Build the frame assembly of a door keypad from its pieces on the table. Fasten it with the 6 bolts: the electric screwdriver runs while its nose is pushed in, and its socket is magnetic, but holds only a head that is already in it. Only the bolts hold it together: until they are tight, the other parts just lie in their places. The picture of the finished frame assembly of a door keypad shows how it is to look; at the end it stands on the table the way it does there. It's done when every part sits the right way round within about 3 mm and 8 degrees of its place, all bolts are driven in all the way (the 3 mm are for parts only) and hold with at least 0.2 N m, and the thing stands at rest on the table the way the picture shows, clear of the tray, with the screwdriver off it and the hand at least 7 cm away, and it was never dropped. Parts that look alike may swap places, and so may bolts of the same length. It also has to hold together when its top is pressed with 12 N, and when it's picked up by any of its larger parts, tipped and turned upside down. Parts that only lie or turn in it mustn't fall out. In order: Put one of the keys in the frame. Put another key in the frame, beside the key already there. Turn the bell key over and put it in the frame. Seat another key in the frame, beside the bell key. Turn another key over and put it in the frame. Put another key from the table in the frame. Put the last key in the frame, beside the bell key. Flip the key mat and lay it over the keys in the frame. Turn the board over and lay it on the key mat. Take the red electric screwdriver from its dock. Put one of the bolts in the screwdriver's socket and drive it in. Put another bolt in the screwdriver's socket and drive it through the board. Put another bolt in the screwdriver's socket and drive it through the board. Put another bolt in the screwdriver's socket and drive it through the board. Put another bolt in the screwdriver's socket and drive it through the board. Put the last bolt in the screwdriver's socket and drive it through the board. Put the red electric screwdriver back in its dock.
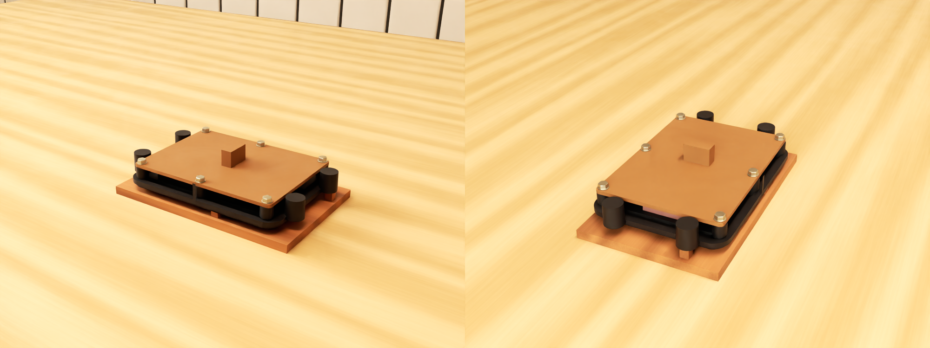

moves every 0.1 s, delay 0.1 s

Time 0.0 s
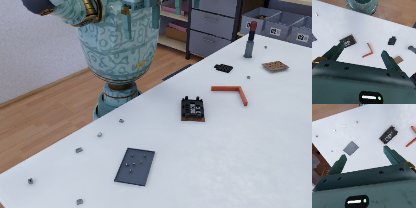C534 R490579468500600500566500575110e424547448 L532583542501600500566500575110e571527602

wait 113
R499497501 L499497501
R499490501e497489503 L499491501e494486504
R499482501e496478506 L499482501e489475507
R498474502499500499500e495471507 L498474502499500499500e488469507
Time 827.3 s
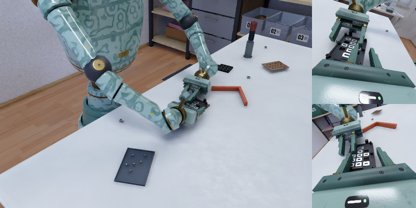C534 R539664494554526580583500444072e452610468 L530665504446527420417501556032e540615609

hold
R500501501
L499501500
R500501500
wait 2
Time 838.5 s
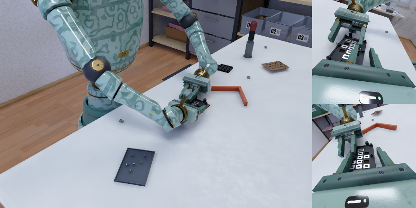C534 R540662495553526581583500445072e452610467 L530663504446527420417501556032e541614609

R500497502 L499497499
R501498502 L500497500
R502499503
R502500503 L500498501
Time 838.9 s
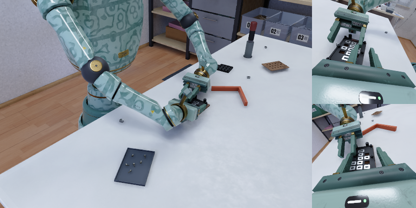C534 R540661495554526580583500445071e451610466 L529662504446527420417501556032e541614610

R502500504 L500498501
R502500504 L501499501
R503501504 L501499501
R502502503 L501500501
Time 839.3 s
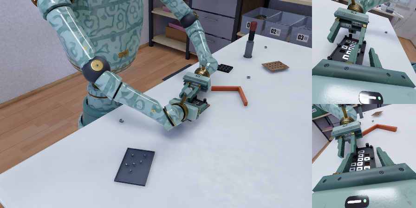C534 R541661496553526581583500445071e451610467 L530662505446527420417501556032e541614610

R502502502 L500500500
R501503502 L499500500
L499500500
hold
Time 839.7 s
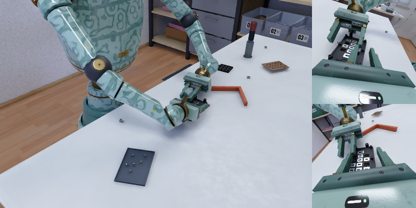C534 R541662496553525581583500445072e453610468 L531663505446527420417501556032e541614611

L499499499
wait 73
R500500501
R500500500 L499498500
R499499500 L500497500
R499498499 L501496501
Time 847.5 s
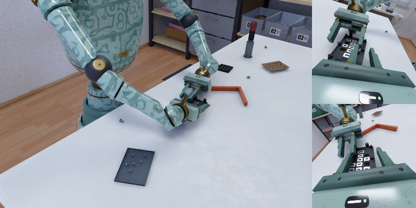C534 R541662496553526581583500445072e453610468 L531663506446527420417501556032e541614610

R498498498 L502496502
R498497497 L502496504
R497495496 L504493506
R496492495 L506491508
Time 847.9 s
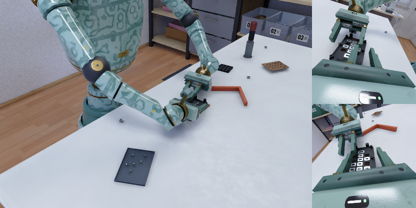C534 R541661496554526580583500445072e451610467 L531661506446527420417501556032e542613611

R494490494 L508487510
R494489493 L509485512
R495490494 L513483516502500499500
R496491496 L517482521505501496500
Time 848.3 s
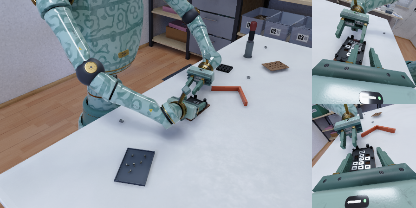C534 R539658493554526580583500444072e447610462 L534657510446527420417501556032e544610616

R497494497 L520483527510502492500
R498497498500500500460 L522484532514503489500e521457522
R499499500500501502460 L526485536518503486500
R499500502500502506478 L528486539522503484500
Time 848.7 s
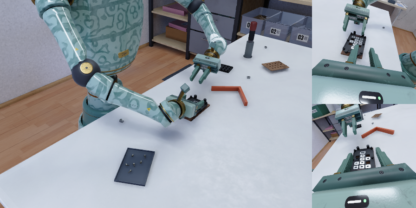C534 R537655492554526580583500444067e444609460 L542650520448540425418502558032e551596625

R498501502499503512500 L529486541523504483500
R498501502498504518500 L530485541523505483500
R498502503497507522500 L528485538522504484500
R498502505496509525500 L525487533520504486500
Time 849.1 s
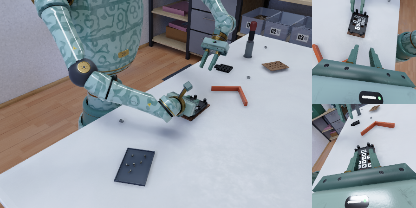C534 R537655492552536578580513441030e443607457 L555643538459575447422502563032e556578632

R498501504496511525500 L518490525515503490500
R498501504496512525500 L511493516510502493500
R497502504495513525500 L505497508
R497501505495514525500 L502499503502501499500
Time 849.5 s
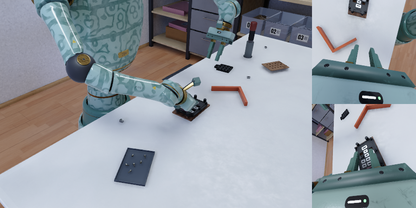C534 R536656494546558567561535429030e444599450 L563638549471590467425500566032e557571634

R498501505495516523500
R498501505494517522500
R498501504493517522500e526469503
R498501504492518521500
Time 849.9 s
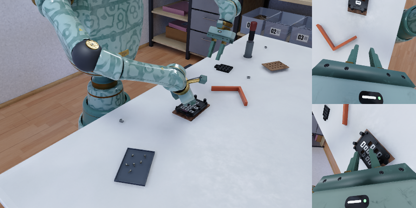C534 R536657496536577553529545415030e452588448 L564638550472591468425500567032e557571634

R498501504491520520500
R498501504491520519500
R498501504491521517500
R497501505490521516500
